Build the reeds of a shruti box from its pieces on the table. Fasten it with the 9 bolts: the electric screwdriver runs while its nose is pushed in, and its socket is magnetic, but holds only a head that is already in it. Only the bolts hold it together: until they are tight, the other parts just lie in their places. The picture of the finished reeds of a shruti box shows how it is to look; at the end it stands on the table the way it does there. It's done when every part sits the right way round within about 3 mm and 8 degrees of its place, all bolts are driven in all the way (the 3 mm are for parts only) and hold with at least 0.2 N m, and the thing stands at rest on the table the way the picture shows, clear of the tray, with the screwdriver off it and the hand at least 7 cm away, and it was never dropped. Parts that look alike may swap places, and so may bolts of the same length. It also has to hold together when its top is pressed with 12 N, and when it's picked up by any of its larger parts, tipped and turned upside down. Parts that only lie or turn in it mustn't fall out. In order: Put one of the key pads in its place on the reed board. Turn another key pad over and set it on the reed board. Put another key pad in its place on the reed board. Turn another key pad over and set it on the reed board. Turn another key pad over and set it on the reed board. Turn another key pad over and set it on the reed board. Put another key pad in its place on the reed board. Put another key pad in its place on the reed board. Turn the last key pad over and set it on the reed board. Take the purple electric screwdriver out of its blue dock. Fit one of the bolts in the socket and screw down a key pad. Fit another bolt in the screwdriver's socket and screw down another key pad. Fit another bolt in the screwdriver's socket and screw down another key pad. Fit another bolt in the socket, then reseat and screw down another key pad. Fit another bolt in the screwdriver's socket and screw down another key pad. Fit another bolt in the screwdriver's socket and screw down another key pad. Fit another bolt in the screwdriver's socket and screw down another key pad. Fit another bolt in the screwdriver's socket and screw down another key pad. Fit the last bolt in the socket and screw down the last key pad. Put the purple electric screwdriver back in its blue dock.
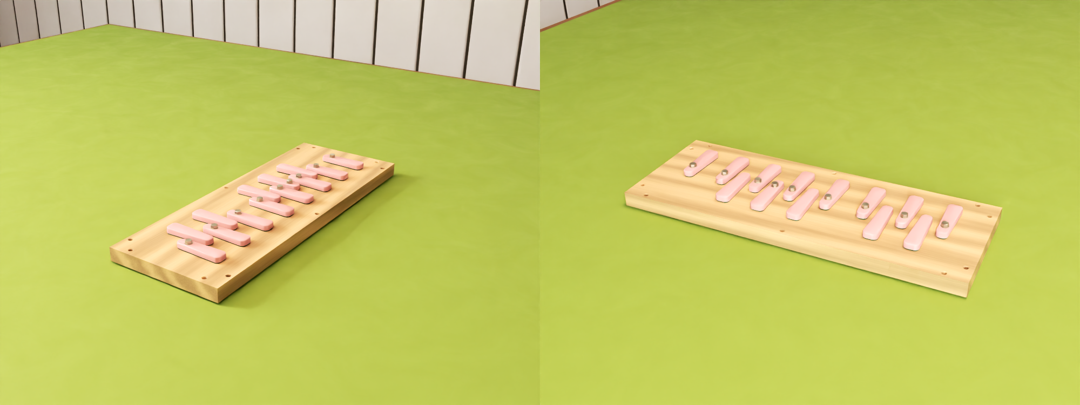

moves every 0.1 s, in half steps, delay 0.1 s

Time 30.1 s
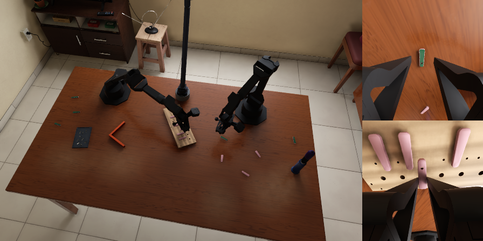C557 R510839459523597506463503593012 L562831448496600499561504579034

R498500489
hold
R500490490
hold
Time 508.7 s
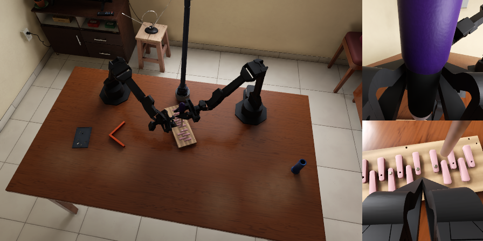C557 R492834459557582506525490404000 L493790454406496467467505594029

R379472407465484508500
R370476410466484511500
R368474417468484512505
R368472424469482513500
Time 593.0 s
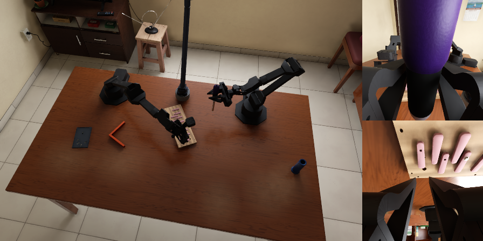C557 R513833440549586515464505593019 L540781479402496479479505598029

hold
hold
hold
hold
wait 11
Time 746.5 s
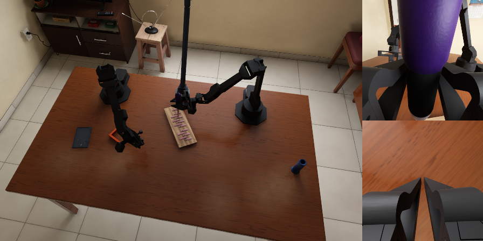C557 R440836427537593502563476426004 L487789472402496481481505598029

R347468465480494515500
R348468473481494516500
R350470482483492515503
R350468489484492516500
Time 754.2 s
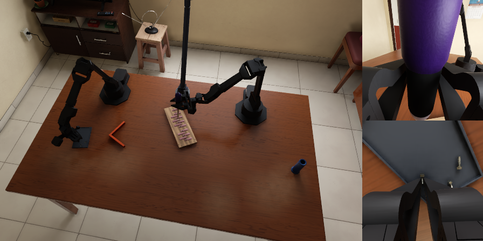C557 R339846441498600497585500447002 L487789472402495481481505598029

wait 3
R501498498499500502500 L501452496
R497472491495500504500 L490454490498498513500
R497440483492500504500 L475456483496496517500
R508410478490502500500 L453448470496496524500
R529388469488506496500 L437444457493494532500
R567410459490514486500 L426434445493492539500
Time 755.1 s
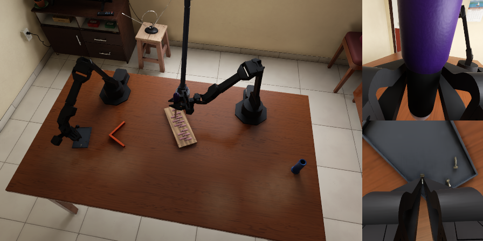C557 R340840440499600497584499446002 L482787469403489480480505598029

R606450452494518477500 L423430435492490543500
R632478450498522472500 L424432433491490545500
R643488450500522468500 L432438434490490546500
R648494458503524468500 L440444435488490545500
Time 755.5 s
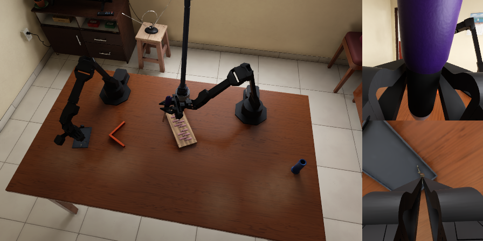C557 R358836435513599497576488436002 L469782460407471477474504597029

R650492462504524466500 L449448433487492547500
R651488468507524466500 L457452436487492547500
R653484474509524465500 L464456439488492545500
R654480484514522466500 L476460447489492541500
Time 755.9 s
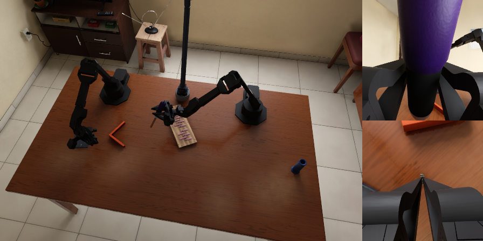C557 R381837431531595500562480425002 L461781450416452475469504595029

R654476492515522467500 L483464457491494535500
R653472496518520466500 L493464468491496530500
R653466501520520468500 L497462476493496524500
R652464505524520468500 L501460484
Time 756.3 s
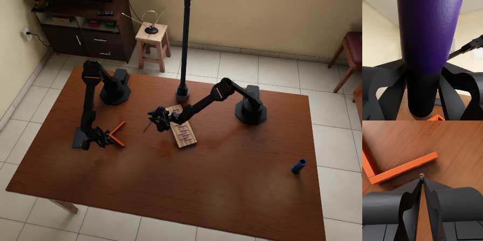C557 R404835432547588506548480415002 L458782445423442474466503594029

R649462510526520469500 L505458489496498517500
R646462518528518470500
R637464524526516472500
R621464522524512475500
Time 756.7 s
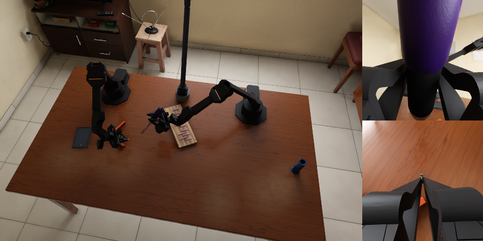C557 R427832435561578514536489407002 L458782444424440474466503594029

R598464519518508481500
R573454511510506485500
R551444504
R534444497495502494500
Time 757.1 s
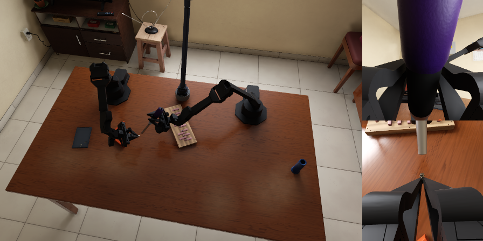C557 R439829439567571519531496405002 L458782444424440474466503594029

R522446493
R516450491
hold
hold
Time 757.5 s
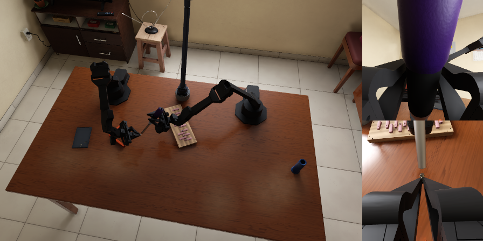C557 R441827439568571519531496405002 L458782444424440474466503594029

hold
hold
hold
L507454497
L510450500
L509450501
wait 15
R511464491
R513462492
R516458491
R517456492
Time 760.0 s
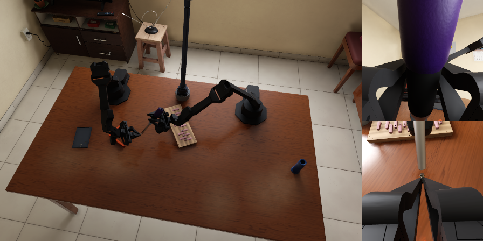C557 R441826439568571519531496405002 L458782444425440474466503594029

R517454492
R516454491
R513456492
R512458494
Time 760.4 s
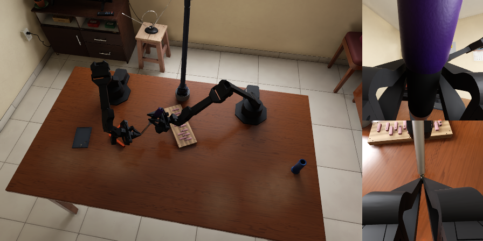C557 R442825439568571519531496405002 L458782444425440474466503594029

R512458494
R513456495
hold
R515454496491498496500
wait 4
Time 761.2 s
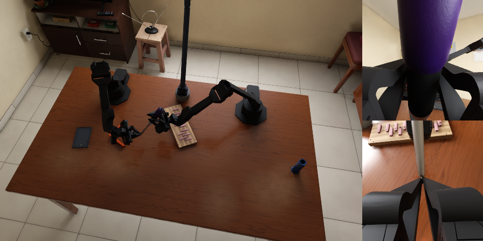C557 R442825439567571519530497405002 L458782444425439474466503594029

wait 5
L508450503496500509500
hold
hold
hold
hold
R515458496
R516458499
R516460501
R517462504
hold
R515462506
hold
hold
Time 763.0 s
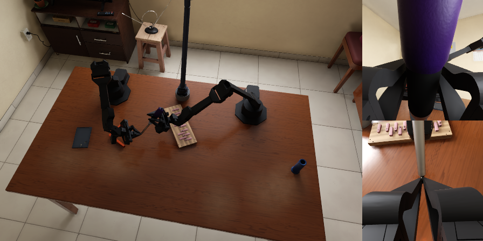C557 R442825440567572519530496405002 L458782444425439474466503594029

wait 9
R518462502 L507454500
R522458503 L507458500
R528452505491496492500 L506464499498500506500
R537444506 L503472499499500504500
R546436510491496489500 L501480498499500502500
R553432512490494486500 L499486497500500500500
R555430511 L499490497
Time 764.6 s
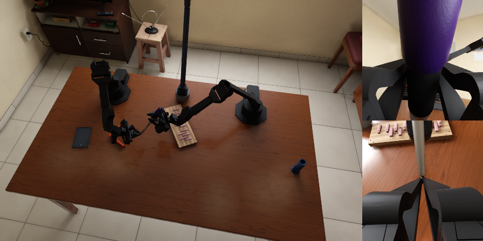C557 R443824440568571518530496405002 L458782444425439474466503594029

R555432511
L498490499
hold
hold
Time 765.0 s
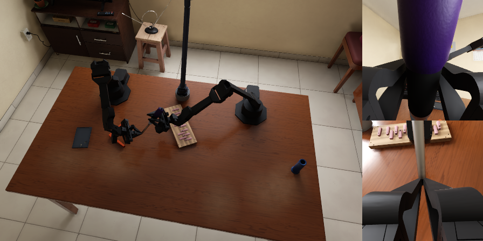C557 R443823440568571518529496404002 L458782444424440474466503594029

hold
hold
hold
R546440510
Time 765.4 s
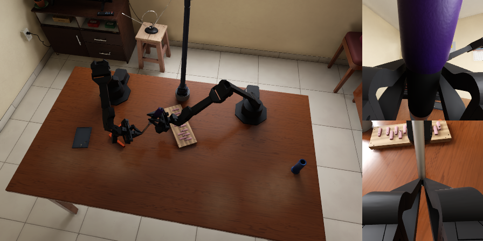C557 R444823440569570518529496404002 L458782444424440474466503594029

hold
hold
hold
R545440509 L500486500
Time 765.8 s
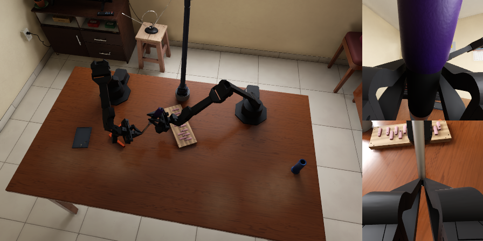C557 R444823440569570518529496405002 L458782444424440474466503594029

R537446506488494492500 L501480498498500503500
R527454504489496495500 L503470499498500506500
R517460500489496498500 L507460500497500508500
R511464498489498498500 L507452500496500509500
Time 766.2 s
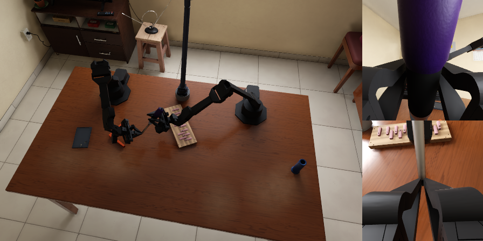C557 R443824440568571518530496405002 L458782444425440474466503594029

R511464498 L507450500
hold
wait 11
R511464498491498496514
R511464498491498496511
